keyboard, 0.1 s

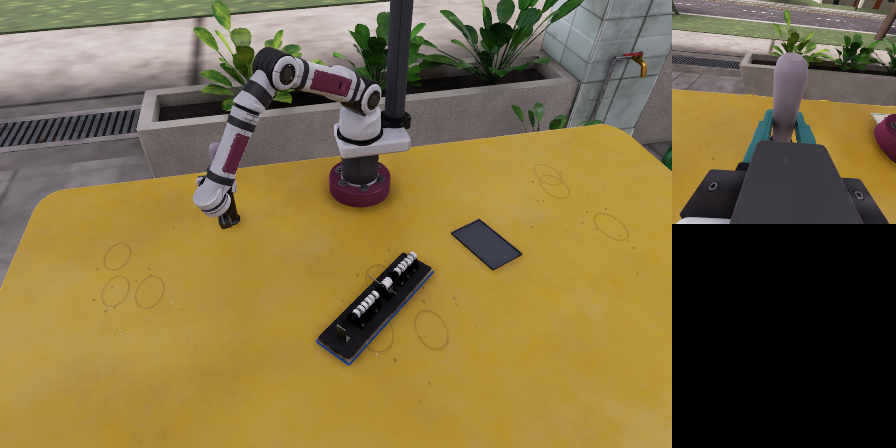R -298 710 961, -16 40 90, 99 1 17, 29. Camera 860, -2 68 73, 100 2 0

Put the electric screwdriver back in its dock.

> f1 x29
